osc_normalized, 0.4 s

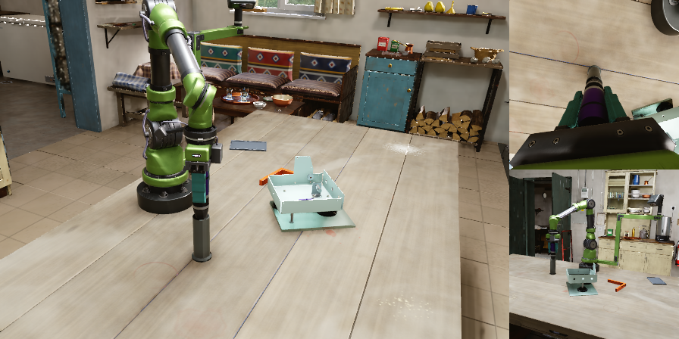R 238 -193 934, 0 -1 -100, -37 93 -1, 38. Camera 668 -895 1361, -36 84 -41, 91 41 4

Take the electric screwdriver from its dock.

[-0.007, 0.001, 0.163, 0.000, 0.000, 0.000, 0.41]
